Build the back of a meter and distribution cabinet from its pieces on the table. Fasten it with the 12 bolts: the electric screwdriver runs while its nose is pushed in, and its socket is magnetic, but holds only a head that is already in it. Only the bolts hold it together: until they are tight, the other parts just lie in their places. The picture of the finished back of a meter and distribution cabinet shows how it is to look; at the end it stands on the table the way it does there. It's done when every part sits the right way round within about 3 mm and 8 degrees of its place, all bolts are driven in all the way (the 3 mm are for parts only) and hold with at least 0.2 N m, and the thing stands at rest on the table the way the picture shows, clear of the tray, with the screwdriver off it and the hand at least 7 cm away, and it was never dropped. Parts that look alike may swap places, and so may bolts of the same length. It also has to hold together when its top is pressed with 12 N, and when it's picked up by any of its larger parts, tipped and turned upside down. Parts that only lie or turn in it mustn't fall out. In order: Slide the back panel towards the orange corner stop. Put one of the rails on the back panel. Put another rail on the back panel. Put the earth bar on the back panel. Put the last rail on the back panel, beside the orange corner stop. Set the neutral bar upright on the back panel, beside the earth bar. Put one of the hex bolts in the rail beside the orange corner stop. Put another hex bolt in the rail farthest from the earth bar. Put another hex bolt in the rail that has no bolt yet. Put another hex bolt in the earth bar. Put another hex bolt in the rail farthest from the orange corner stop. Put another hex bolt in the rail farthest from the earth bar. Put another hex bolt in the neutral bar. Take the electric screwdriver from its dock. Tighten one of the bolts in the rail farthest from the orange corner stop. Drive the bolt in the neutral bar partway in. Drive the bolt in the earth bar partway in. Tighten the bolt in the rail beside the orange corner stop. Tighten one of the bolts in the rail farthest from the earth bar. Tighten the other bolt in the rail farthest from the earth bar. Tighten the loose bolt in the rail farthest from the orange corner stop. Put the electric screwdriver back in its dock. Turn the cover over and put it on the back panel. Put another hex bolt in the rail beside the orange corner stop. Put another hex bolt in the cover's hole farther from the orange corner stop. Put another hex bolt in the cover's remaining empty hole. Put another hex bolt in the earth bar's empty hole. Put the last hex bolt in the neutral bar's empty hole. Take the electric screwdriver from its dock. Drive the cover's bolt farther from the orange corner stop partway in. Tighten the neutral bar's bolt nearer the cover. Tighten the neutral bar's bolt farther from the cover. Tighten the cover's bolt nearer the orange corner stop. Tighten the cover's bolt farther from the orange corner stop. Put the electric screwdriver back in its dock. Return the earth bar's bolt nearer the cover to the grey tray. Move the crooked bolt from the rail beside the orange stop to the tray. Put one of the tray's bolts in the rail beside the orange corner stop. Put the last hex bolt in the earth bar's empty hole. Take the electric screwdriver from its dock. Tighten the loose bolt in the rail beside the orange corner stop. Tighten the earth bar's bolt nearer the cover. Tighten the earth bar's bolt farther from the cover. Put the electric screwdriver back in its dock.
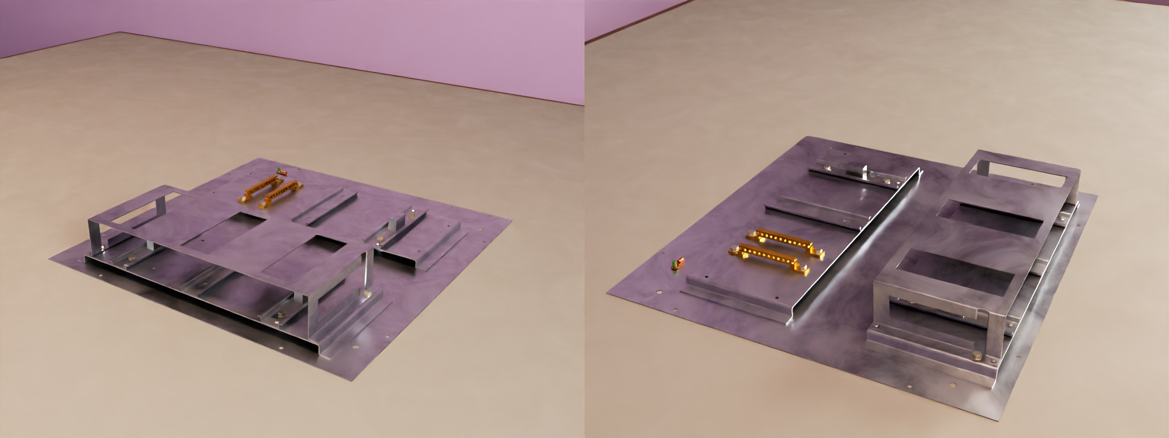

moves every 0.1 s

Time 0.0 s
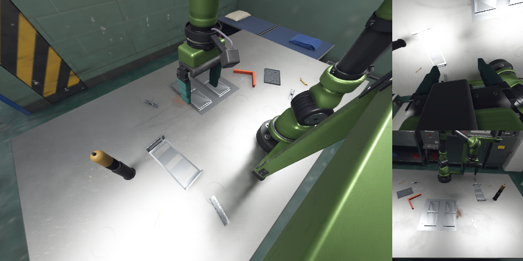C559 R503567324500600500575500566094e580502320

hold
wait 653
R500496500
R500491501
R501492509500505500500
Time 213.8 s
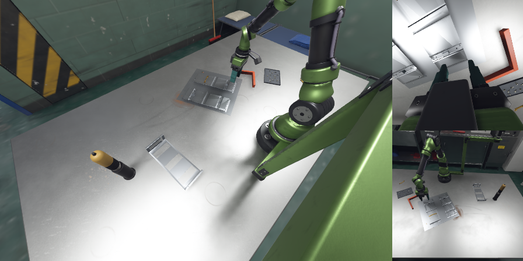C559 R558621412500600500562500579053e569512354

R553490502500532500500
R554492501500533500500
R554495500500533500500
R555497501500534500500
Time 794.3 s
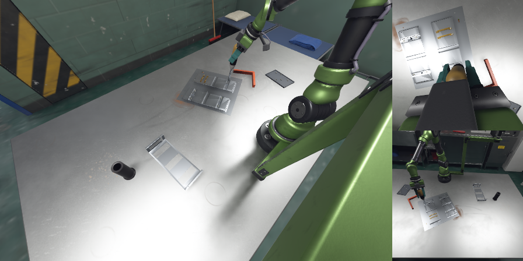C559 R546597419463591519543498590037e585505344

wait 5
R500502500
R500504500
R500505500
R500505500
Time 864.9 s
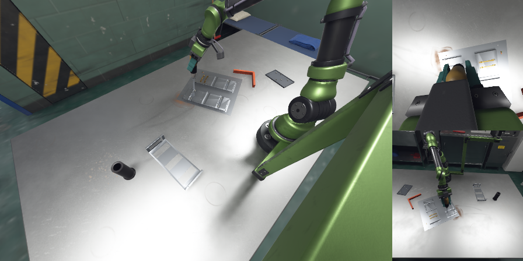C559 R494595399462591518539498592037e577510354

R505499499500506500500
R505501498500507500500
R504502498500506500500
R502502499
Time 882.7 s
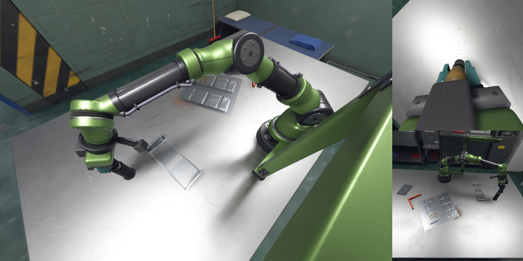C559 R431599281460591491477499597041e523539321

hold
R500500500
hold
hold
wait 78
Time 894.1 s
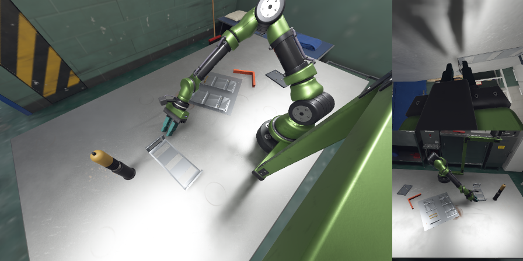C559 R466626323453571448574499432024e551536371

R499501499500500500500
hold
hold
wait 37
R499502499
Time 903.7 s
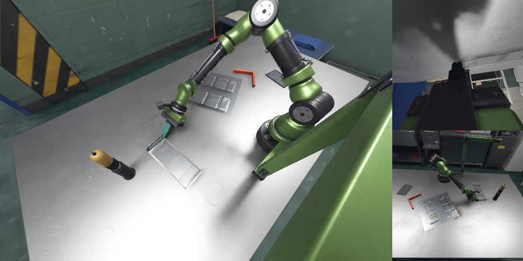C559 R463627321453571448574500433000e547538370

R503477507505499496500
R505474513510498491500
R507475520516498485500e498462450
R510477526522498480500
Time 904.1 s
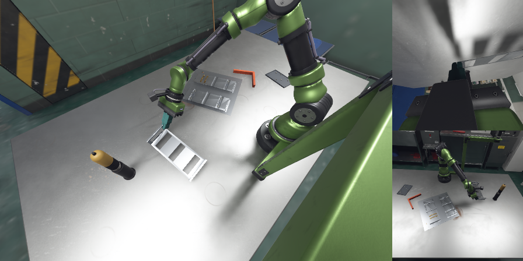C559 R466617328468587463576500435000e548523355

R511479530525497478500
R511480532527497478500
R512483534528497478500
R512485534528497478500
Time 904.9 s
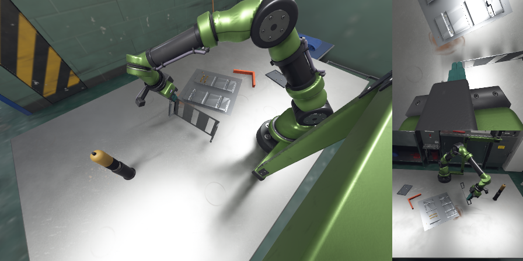C559 R476603356528586542582501443000e534525327

R509500524523498484500
R507505518517499488500e485518492
R503509509509499494500
R501510503
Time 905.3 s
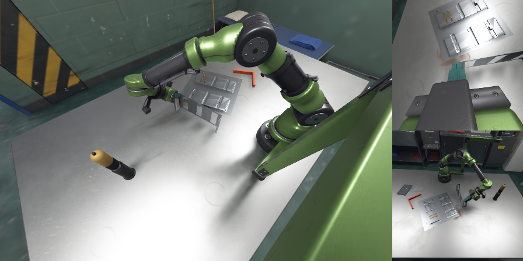C559 R479605362538571559583502444000e528532323

R501506501500500499500
R500501501500500499500
R500500500
hold
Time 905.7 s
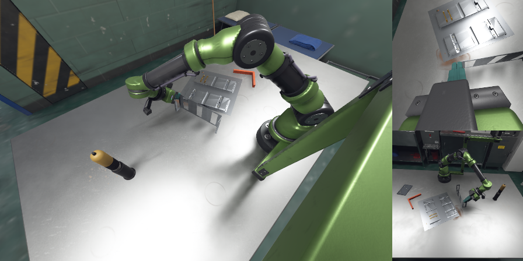C559 R479607362538571559583502445000e527533323

hold
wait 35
R500500500500500499500
R500502500
R500504500
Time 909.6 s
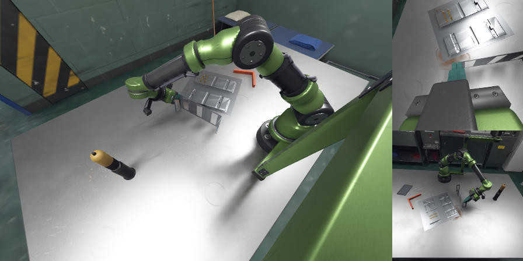C559 R479607362539571559583501445000e527533322

R501506500
R501506500
R500505500
R500504500
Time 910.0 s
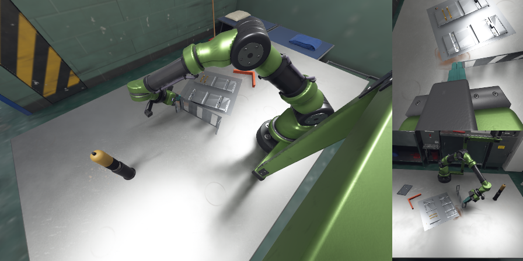C559 R479610362539571559583501445000e526534323

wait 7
R500500500500500500524
hold
hold
hold
hold
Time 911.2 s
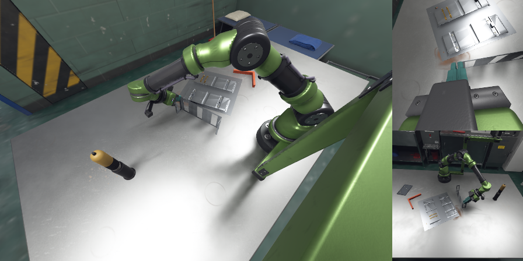C559 R479610362539571559583501445012e526534323

hold
hold
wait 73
R498496497
R495490493
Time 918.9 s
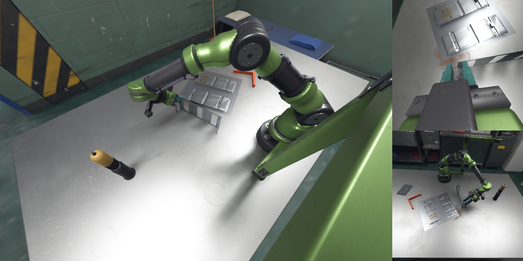C559 R479609362539571559583501444024e526534322

R493483491
R493479490499500500536
R499481494493500504500
R507486499486500509500
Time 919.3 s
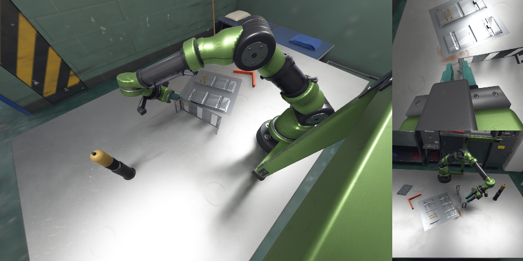C559 R476601358537574556583501445024e528531321

R512495504479500514500
R514503504473500518500
R515507503470500519500
R516508502469500519500
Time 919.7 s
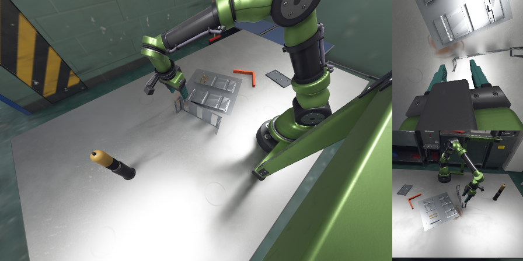C559 R482601360515596523583500445061e545517334

R516509502469500520500
R515510502470500520500
R515511503470500520500
R515511503469501520500
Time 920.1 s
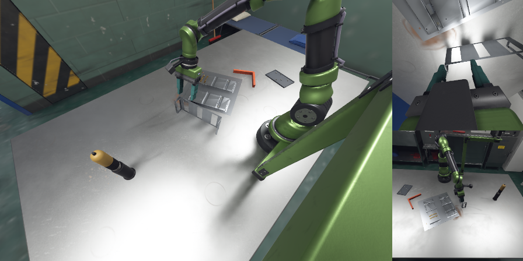C559 R490606361485596477584500445060e560512347

R515513504469501519500
R516514504470500520500e524524554
R515516503470500520500
R514516503471500519500
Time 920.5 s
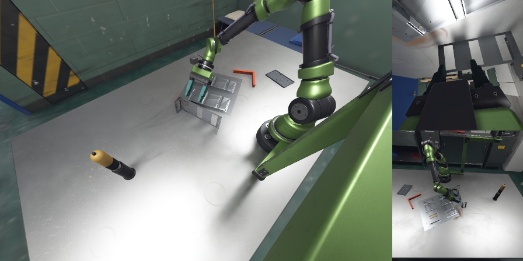C559 R496612362460568438583499445060e571522369

R512514502475500517500
R509512501480500514500
R502509497487500509500
R497507493494500504500
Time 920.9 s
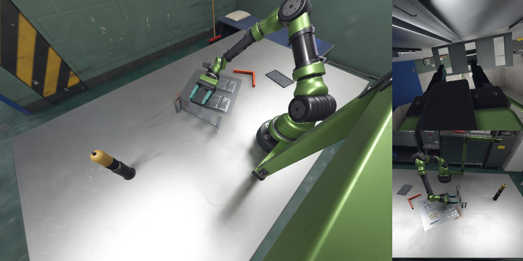C559 R500617362448536422583500445060e578540386

R497504495
R499502498
hold
hold
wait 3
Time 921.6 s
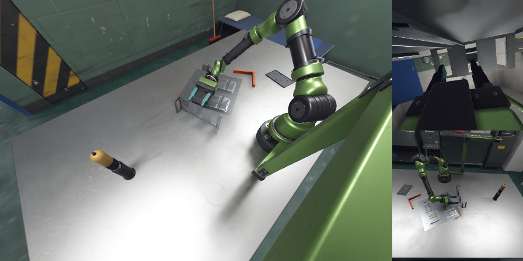C559 R499619361448534422583500445060e577541386

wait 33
R499501498
R497502495
R495504490
R493506486
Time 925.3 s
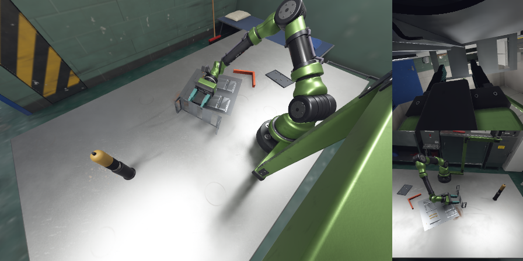C559 R498620359448534422583500445060e576542386

R492506486
R492505489
R494504491
R496503493
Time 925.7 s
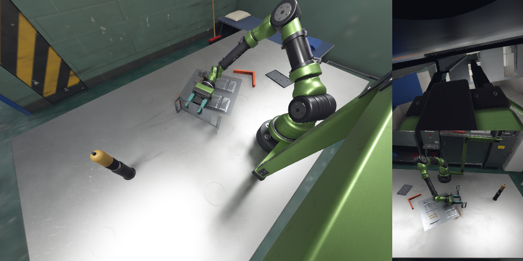C559 R494622353448534422583500445060e573543386

R497502496
R499501498
hold
hold
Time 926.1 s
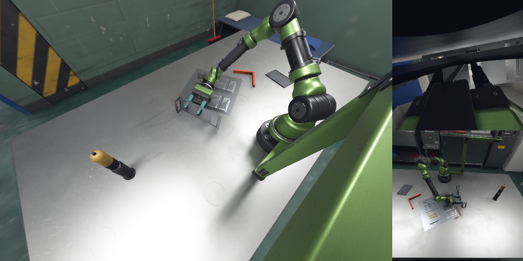C559 R494623352448534422583500445060e572543386

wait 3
R500500500500500500460
R500500500500500500460
R500500500500500500460
hold
R500500500500500500460
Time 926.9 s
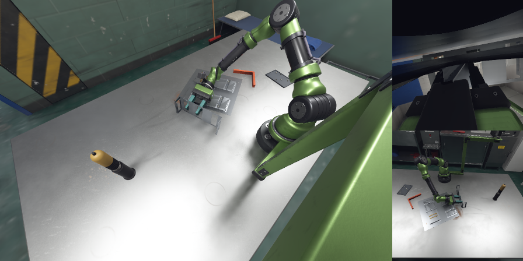C559 R494623352448534422583500445049e573543386

R500500500500500500490
R500500500500500500490
R500500500500500500490
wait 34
R500498500
R500493501
R500486502502499498500
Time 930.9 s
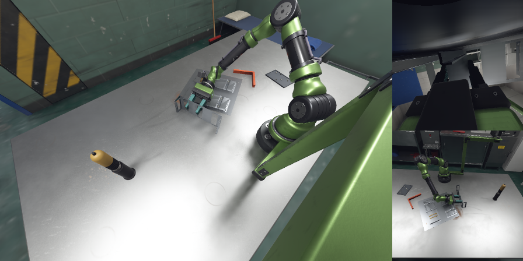C559 R494621353448535422583500445049e573542386

R501480505507499495500
R503478509513498492500
R505480515521497487500
R505482519526497484500
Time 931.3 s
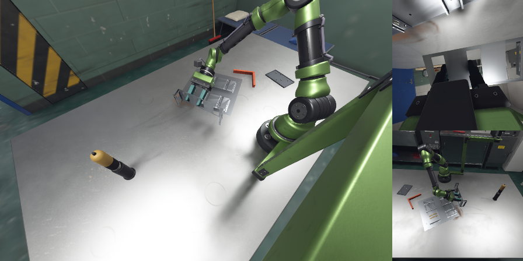C559 R495611358459561433585500448049e571526374

R506486522528496483500
R507490523529496482500
R507494523530496483500
R507497524531496484500
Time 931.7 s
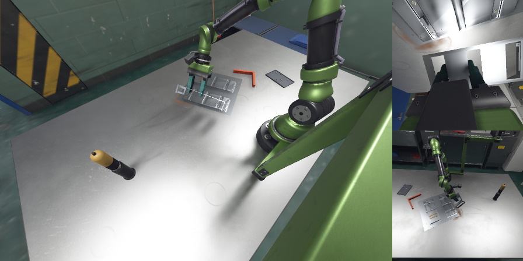C559 R499608368482592466588500453049e566514355

R508501526531496484500
R509506528531496484500
R510513530530496485500
R510517529527496487500e482505491
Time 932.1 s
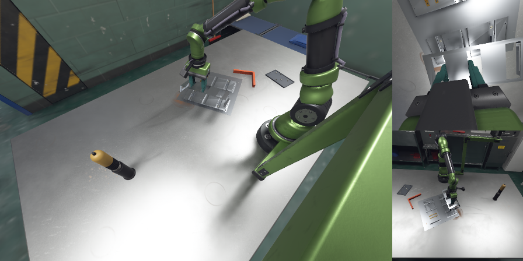C559 R503611380505599511591500458049e559512345

R508521524522496490500
R506521518516496493500
R504518509509498496500
R502513502503499498500
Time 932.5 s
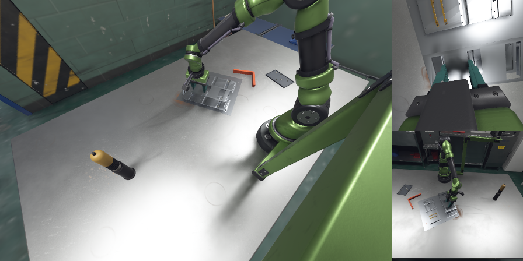C559 R504619387512594532592501462049e552515343

R501507500
hold
hold
hold
hold
hold
hold
R500500500
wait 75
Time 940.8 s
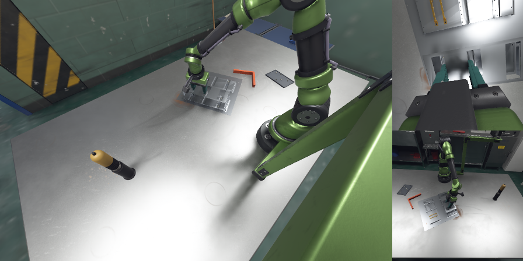C559 R505620387513594532593500462049e551516344

R500502500
R500506500
R500509500501500500500
R500509500
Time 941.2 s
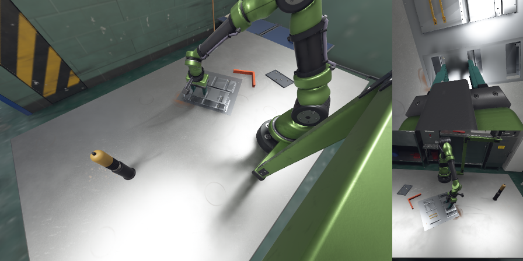C559 R505623387513594532593500462049e550517344

R500507500
R500504501
R500502501
hold
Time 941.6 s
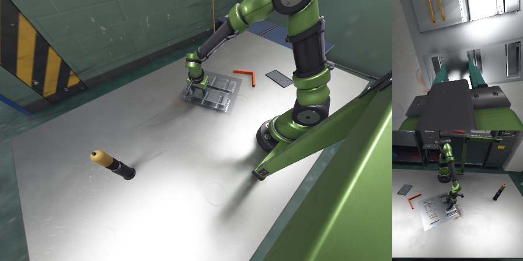C559 R505624387513594532593500462049e549518344

R500501500
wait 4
R500501500501500500514
R500501500501500500509
hold
hold
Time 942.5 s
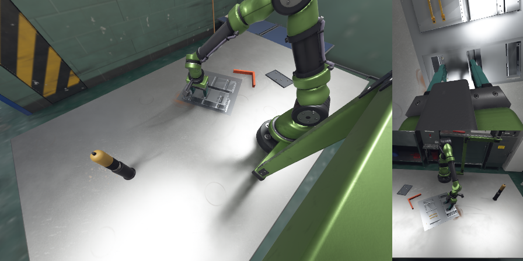C559 R505625387513594533593500462058e549518344

hold
hold
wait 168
R500497499
R500492497
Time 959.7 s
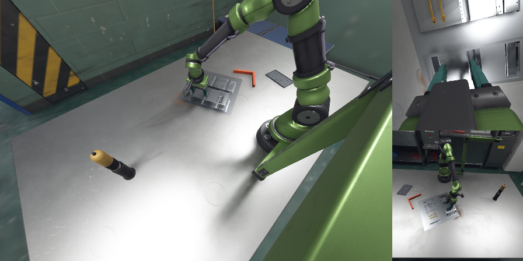C559 R505624387513594533593501462058e549517344

R499485495
R499478495
R506478499498495500500
R520485506496487500500
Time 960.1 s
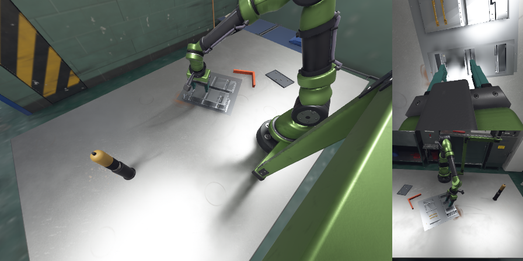C559 R507615386511594532595500468058e554513341

R533490512494480501500
R541491517492476501500
R546491519491474500469
R548494519490472499500
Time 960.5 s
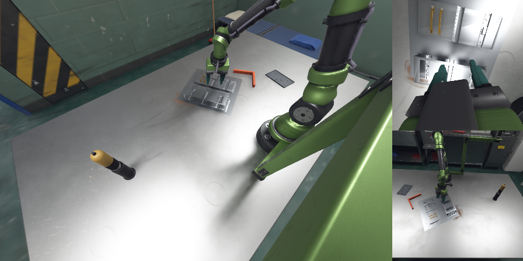C559 R526611393500598522600499505058e570507342

R548497520489471498500
R548498520489471497500
R549499520489471496500
R550500521489470494500
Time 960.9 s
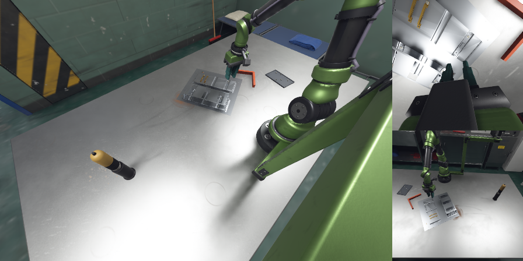C559 R547611402499600504588499547027e581506346

R551500521488469491500
R553501520488469489500
R554502520489469488500
R553504520490469486500e507512523
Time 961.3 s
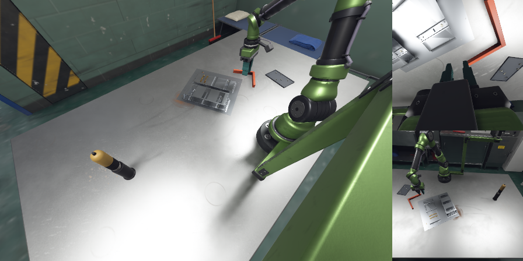C559 R571611411517598490557499582027e585510356

R552505520492469484500
R551505520493470482500
R549505520495470480500
R549506520497470479500
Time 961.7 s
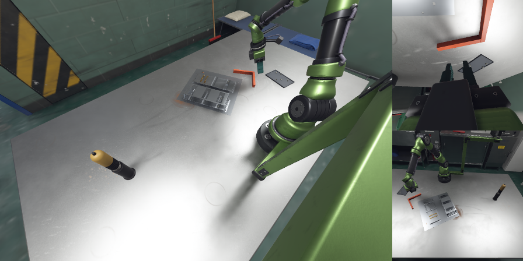C559 R593614420547588495514499599027e585515364

R549507519500471478500
R549508518502472478500
R547510518504472478500
R546511518507472477500e494508510
